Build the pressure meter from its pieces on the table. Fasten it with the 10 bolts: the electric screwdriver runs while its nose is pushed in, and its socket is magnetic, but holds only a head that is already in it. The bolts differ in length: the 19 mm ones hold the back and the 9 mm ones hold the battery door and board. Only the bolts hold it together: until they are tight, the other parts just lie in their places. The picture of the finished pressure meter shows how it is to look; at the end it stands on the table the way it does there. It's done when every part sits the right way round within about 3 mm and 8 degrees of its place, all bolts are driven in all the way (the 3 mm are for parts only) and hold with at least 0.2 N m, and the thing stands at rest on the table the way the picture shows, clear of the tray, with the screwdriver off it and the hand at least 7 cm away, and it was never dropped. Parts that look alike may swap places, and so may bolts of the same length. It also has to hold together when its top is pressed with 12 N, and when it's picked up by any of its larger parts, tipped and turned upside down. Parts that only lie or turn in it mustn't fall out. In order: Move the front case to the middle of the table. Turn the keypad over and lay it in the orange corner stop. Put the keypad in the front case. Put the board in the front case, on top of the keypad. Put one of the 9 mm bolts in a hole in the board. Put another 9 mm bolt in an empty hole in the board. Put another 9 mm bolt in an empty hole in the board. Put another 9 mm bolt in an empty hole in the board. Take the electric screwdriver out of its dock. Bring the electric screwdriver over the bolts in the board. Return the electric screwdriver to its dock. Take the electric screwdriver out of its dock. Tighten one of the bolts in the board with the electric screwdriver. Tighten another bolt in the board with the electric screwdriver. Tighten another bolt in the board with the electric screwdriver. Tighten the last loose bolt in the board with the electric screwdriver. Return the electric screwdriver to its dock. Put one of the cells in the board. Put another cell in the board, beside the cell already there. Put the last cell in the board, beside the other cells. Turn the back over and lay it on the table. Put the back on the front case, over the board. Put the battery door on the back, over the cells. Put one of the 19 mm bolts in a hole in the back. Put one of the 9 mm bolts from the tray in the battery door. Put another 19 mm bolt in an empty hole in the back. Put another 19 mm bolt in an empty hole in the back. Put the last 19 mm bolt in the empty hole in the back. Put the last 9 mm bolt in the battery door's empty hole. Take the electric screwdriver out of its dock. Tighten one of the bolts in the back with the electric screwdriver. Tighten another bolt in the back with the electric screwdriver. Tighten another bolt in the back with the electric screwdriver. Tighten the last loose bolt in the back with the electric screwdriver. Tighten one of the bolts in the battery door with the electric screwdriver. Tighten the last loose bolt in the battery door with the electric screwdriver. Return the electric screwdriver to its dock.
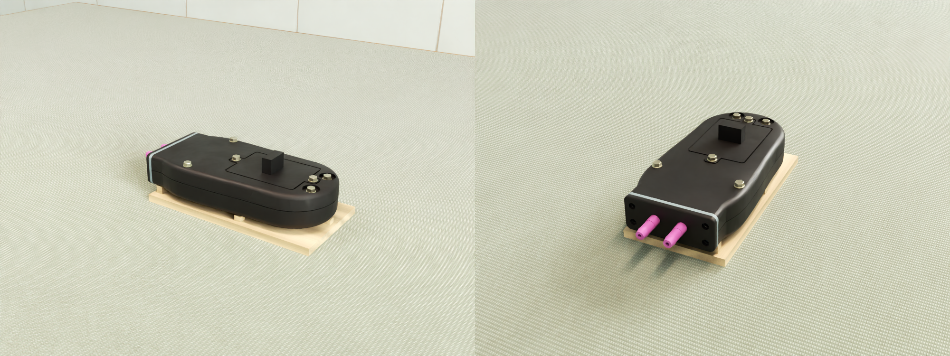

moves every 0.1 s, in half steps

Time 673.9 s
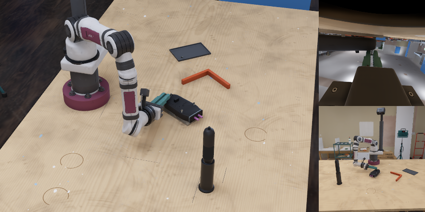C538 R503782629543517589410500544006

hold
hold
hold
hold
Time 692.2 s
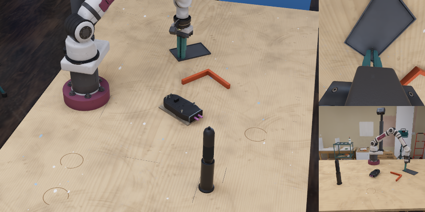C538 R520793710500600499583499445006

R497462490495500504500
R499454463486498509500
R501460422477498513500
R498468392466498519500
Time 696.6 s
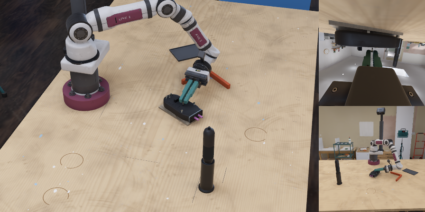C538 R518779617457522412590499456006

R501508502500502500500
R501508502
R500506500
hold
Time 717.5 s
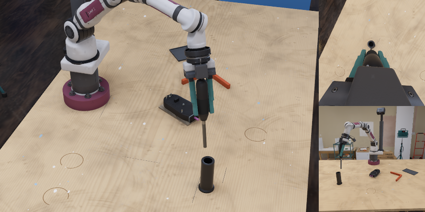C538 R527730538510593465401506489032

R474512600507538502500
R469516604509542501500
R471516603509544501500
R477520601509546503500
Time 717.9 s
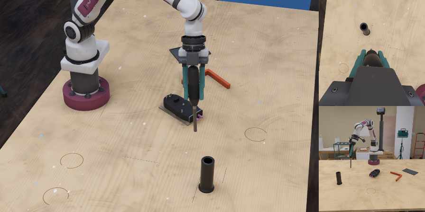C538 R522733559500595468402506519032

R478522603508548504500
R476526604507548502500
R475532602509546501500
R478534597509542501500
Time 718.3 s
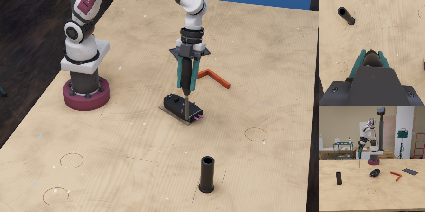C538 R517739580489596474413504550032

R478534593507538502500
R481536588507534502500
R484532578507528502500
R485526567504522501500
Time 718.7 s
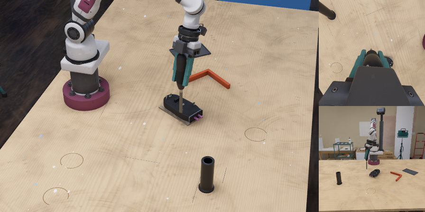C538 R514746597483596480426501568032

R487520552503516501500
R491518538503512501500
R496510522
hold
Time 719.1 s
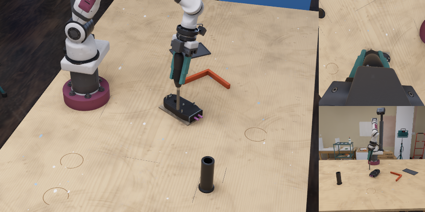C538 R512749604481597482431500573032

hold
hold
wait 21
R503498503
R506500505
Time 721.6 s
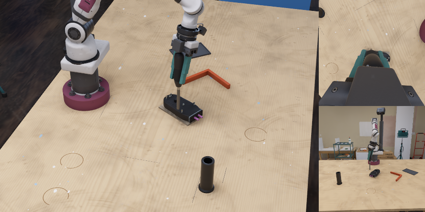C538 R512749605481597482431500573032

R508508504
R506512505
hold
hold
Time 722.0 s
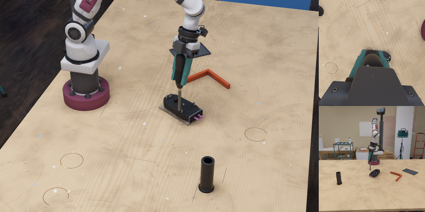C538 R513751605481597482431500573032

hold
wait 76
R503500503
R509502510
R512502513
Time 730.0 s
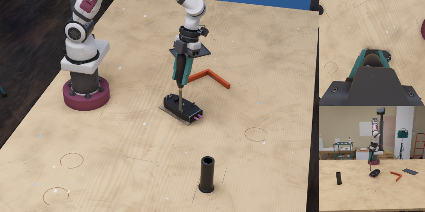C538 R514751606481597482431500573032

R510502512
R506502506
R503502501
R500504500
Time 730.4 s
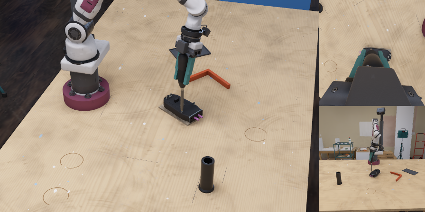C538 R515752608481597482431500573032

R500506500
R500506500
R500504500
R500508500
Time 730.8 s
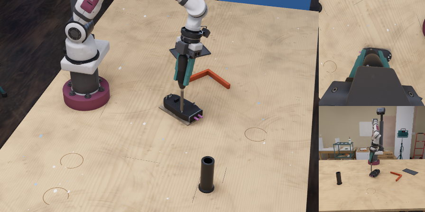C538 R515753608481597482431500573032

R500510500
R500512500
R500514500
R499514498
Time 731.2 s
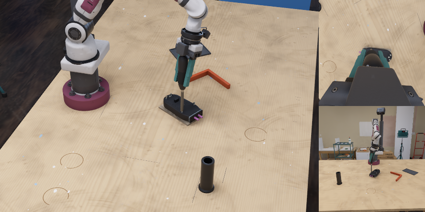C538 R516754608482597482431500573032

hold
hold
hold
hold
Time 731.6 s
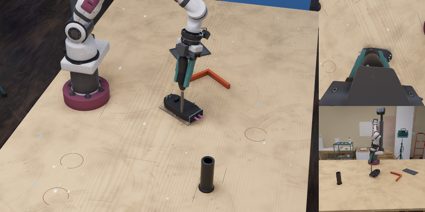C538 R516754608481597482431500573032

hold
hold
hold
hold
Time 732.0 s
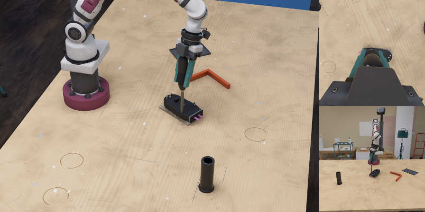C538 R516754608481597482431500573032

R498510501
R498512501
R499514498
R499516498
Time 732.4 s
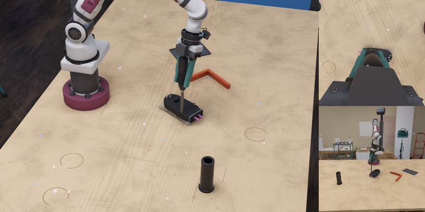C538 R516755608481597482431500573032

hold
hold
R497518499
hold
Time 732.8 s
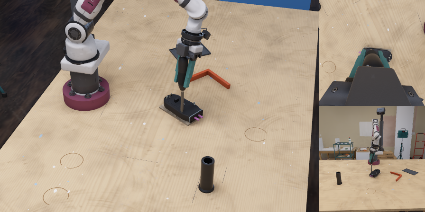C538 R516755608481597482431500573032

hold
hold
hold
hold
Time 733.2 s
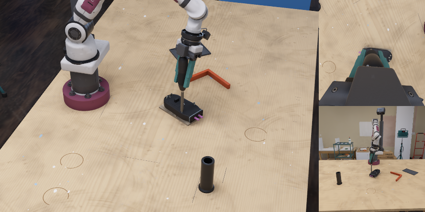C538 R516755608481597482431500573032

hold
hold
hold
hold
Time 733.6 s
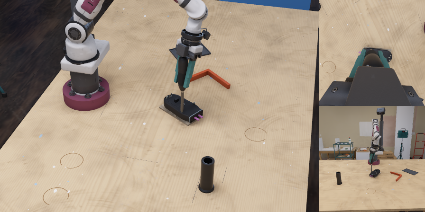C538 R516755608481597482431500573032

R497518499
hold
hold
hold
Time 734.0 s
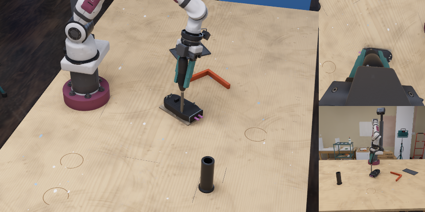C538 R516755608481597482431500573032

hold
hold
hold
hold
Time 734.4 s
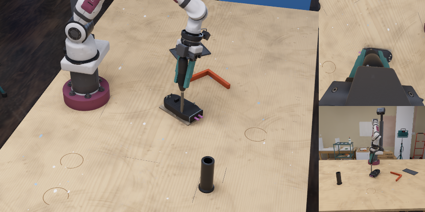C538 R516755608481597482431500573032

hold
R497518499
hold
hold
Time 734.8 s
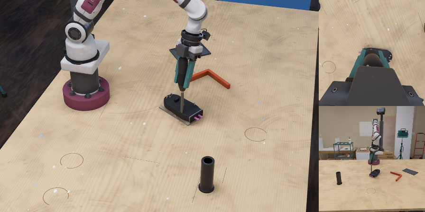C538 R516755608481597482431500573032

hold
hold
hold
hold
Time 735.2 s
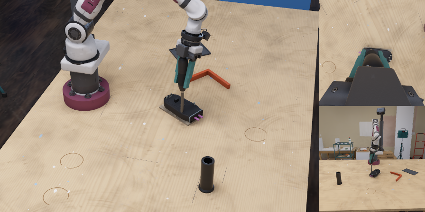C538 R516755608481597482431500573032

R497518499
hold
hold
hold
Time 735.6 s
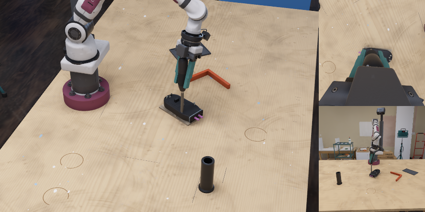C538 R516756608481597482431500573032

hold
hold
hold
hold
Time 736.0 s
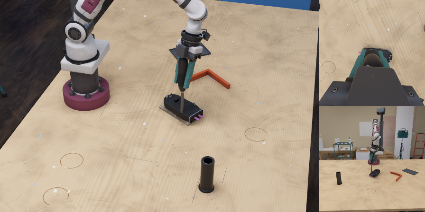C538 R516756608481597482431500573032

hold
R497518499
hold
hold
